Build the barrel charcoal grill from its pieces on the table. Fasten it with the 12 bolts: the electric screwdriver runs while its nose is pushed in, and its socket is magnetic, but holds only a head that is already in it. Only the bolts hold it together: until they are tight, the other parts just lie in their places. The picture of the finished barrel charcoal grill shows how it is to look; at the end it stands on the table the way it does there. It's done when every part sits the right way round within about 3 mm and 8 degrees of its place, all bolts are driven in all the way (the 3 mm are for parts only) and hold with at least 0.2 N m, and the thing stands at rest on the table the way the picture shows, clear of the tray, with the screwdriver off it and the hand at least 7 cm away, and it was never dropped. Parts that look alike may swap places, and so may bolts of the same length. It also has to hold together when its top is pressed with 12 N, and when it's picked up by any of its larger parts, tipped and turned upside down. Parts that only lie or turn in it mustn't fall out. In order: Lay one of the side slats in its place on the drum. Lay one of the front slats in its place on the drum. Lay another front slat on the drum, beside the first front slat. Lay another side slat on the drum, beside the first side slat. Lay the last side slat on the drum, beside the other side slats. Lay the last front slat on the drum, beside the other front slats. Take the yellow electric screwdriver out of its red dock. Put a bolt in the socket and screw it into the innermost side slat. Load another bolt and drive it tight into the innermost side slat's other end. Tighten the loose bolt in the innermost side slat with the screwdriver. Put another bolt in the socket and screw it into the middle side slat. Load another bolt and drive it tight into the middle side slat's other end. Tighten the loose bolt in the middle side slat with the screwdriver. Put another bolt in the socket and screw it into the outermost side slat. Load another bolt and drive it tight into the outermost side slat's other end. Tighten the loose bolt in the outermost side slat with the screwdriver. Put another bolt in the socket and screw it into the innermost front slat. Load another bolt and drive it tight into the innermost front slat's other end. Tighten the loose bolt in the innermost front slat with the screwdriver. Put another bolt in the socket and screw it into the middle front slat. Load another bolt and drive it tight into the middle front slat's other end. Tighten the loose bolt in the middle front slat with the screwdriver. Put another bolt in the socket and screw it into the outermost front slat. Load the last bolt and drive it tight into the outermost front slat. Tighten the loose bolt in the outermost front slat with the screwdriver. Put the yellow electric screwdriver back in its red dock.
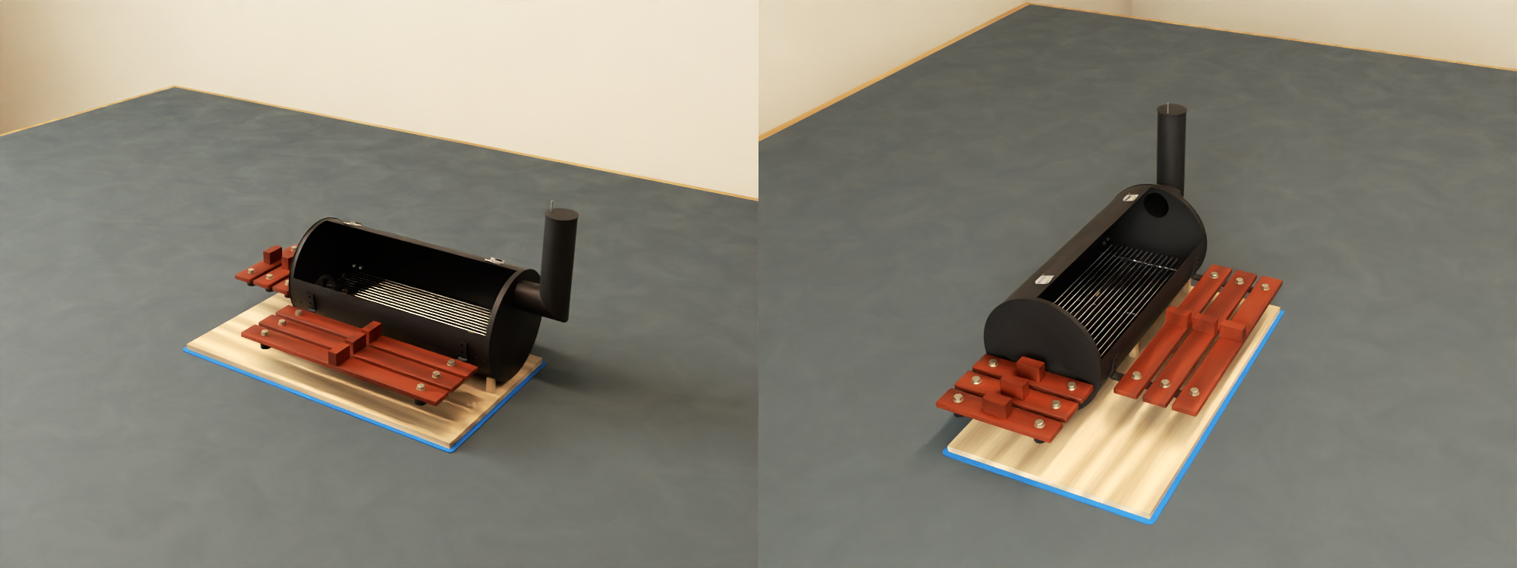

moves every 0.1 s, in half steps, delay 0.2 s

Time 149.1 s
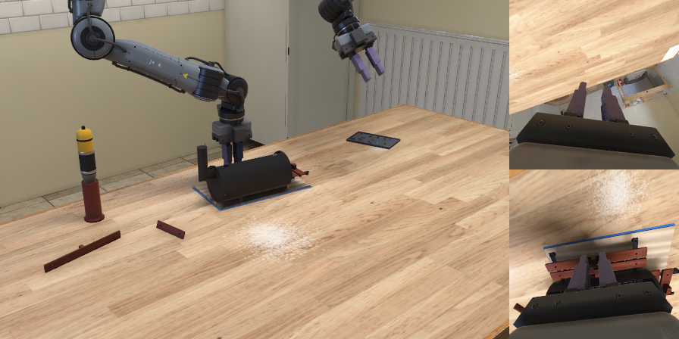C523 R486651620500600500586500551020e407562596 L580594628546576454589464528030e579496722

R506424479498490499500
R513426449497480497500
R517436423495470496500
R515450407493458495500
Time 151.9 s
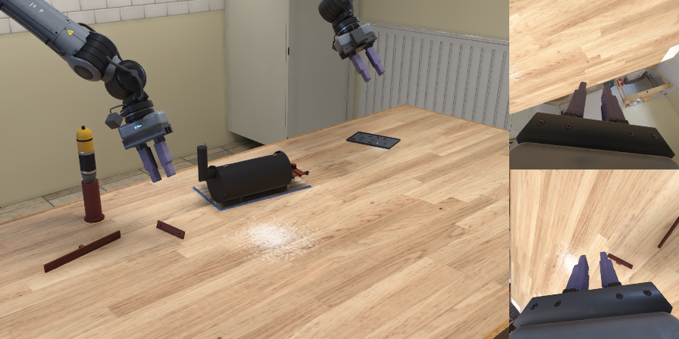C523 R450625533538588470408540502024e363516549 L580594628545576454589464528030e579496722

R426518480471454508500
R422520485470454510500
R421522488470454512500
R415530497470456512500
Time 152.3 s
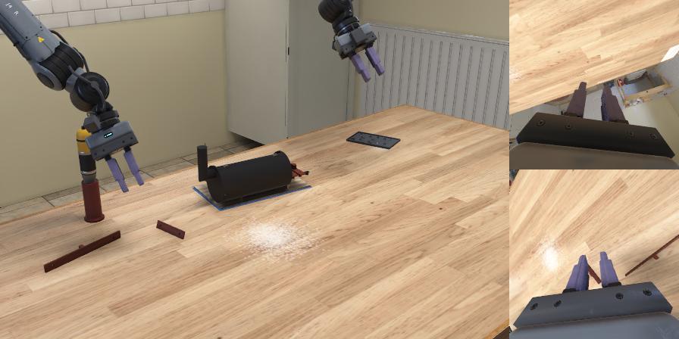C523 R432629528544583465414528457024e356511551 L580594628545576454589464528030e579496722

R410536499468458511500
R410546505470462510500
R417556510475468509500
R436566509482478508500
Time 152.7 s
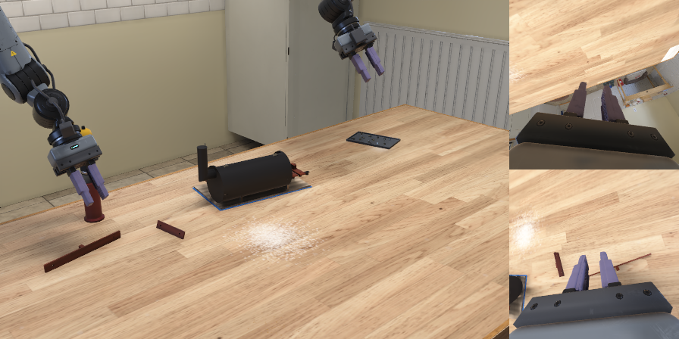C523 R415636527548579462428510431024e354512554 L580594628545576454589464528030e579496722

R457570505490488505500e527560519
R483558500495494502500
R500540494
R504524495
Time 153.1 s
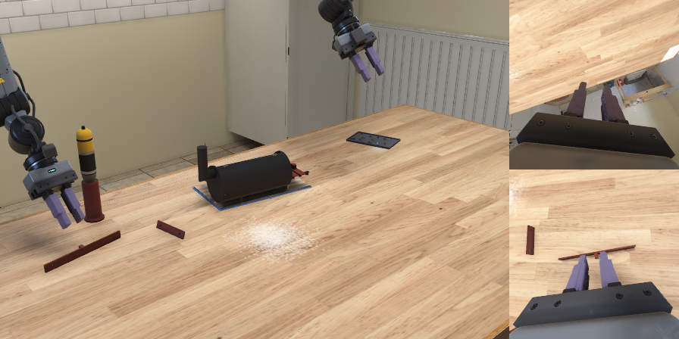C523 R405650528550577460437501422024e358523559 L580594628546576454589464528030e579496722

R503512497
R501504496
hold
hold
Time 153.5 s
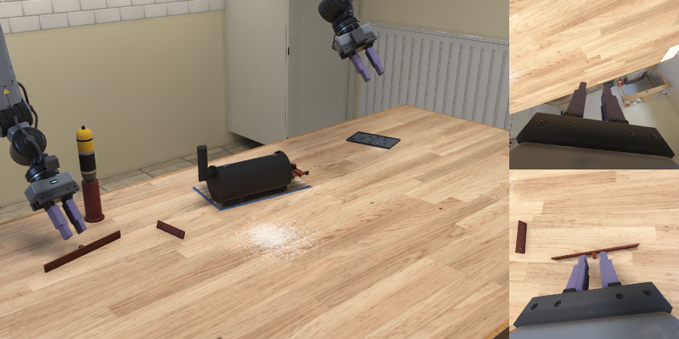C523 R406654528550577460437501422024e360527560 L580594628546576454589464528030e579496722

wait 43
R500504500
R503512499
R504518500
R504520500
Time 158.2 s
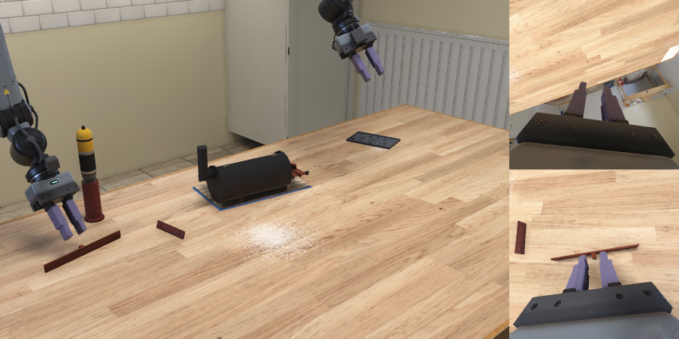C523 R406654527550577460437500423024e361528560 L580594628546576454589464528030e579496722

R505522498
R505520498
R504516500
R501510498
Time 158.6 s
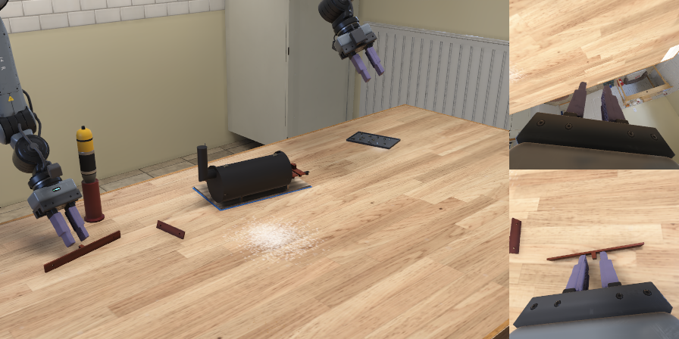C523 R407659527550577460437501422024e364532562 L580594628546576454589464528030e579496722

R501506496
hold
hold
R500500500499500502476
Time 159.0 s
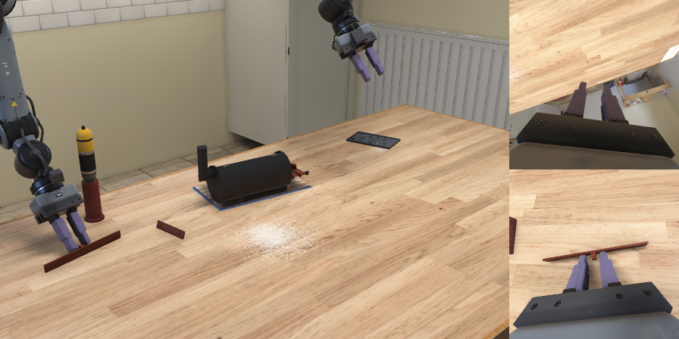C523 R408661527550577460437501423024e365534563 L580594628546576454589464528030e579496722

hold
hold
hold
hold
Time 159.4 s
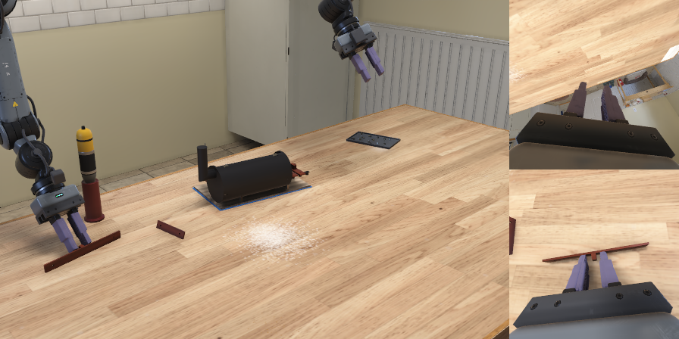C523 R408661527549577460437500423024e365534562 L580594628546576454589464528030e579496722

hold
hold
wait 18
R500490500
R499468502
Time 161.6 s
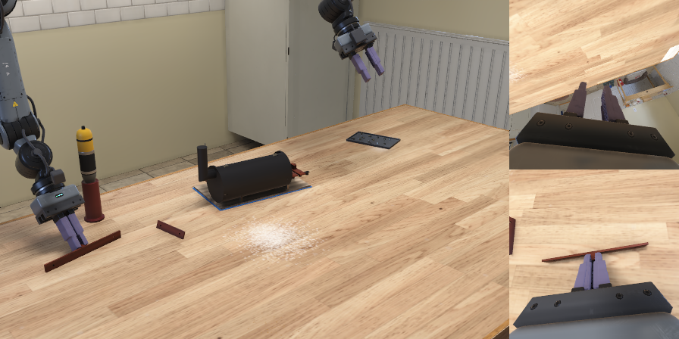C523 R408661527549577460437500423007e365534562 L580594628546576454589464528030e579496722

R501444503506502502500
R510424508512506507500
R521418517521512512500
R531430530533520519500
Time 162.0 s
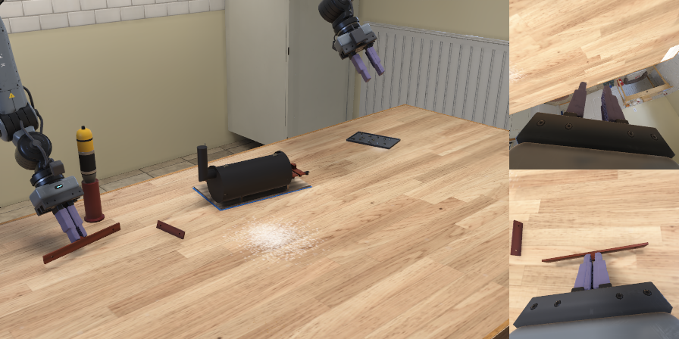C523 R408652527547579461435501424007e358521557 L580594628546576454589464528030e579496722

R537438536539530522500
R540440539539536522500
R541438542534540518500
R548434542526546510500
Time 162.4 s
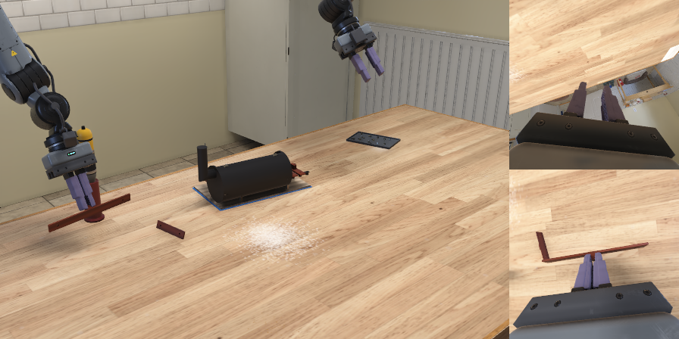C523 R415637534529592475422507438007e355507550 L580594628546576454589464528030e579496722

R552430542517552500500
R556428539508554490500
R556428537497550480500
R558430533488546471500
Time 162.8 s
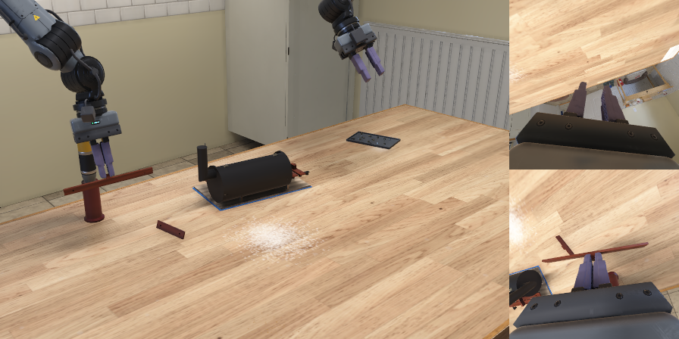C523 R425622543518597483405512471007e355503548 L580594628546576454589464528030e579496722

R554432528485538468500
R547436523484528470500
R541440521483522472500
R534446518485516479500
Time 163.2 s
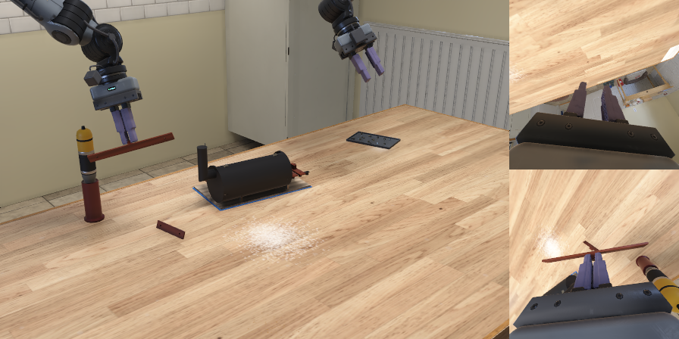C523 R437604551531589466406534501007e352501551 L580594628546576454589464528030e579496722

R525456514489510489500
R516472508493504495500
hold
hold
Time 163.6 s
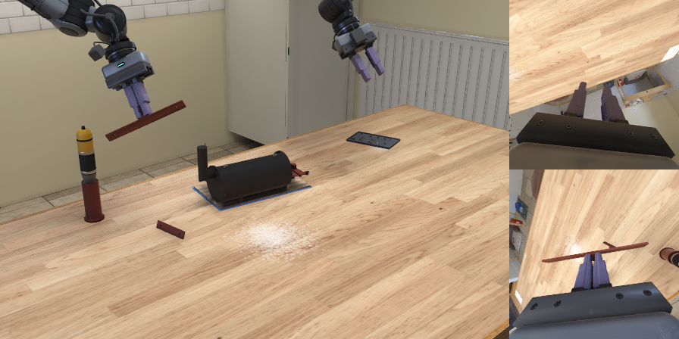C523 R443595555537583457410543506007e352506553 L580594628546576454589464528030e579496722

hold
hold
hold
hold
B499503500
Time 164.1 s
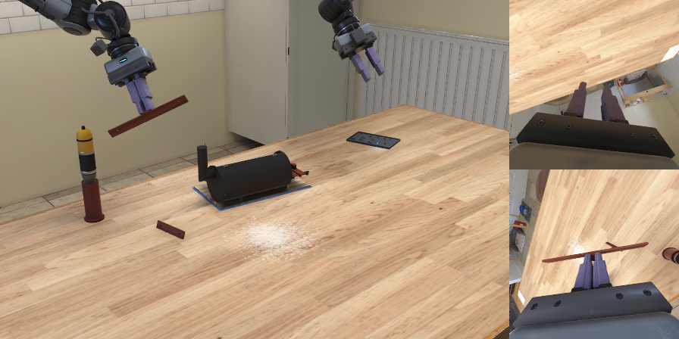C523 R443595555537582456410544506007e352507553 L580594628546576454589464528030e579496722

B495511500
B491522500
B487533500
B484541500
B481548500
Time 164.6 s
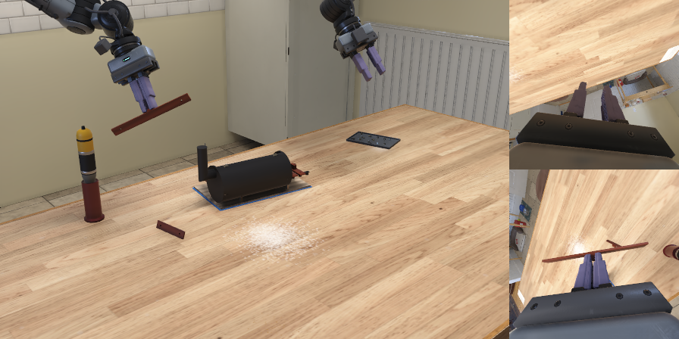C523 R446594561537582456410544506007e356507561 L583594634546576454589464528030e583496730

B478554500
B477558500
B476560500
B476560500
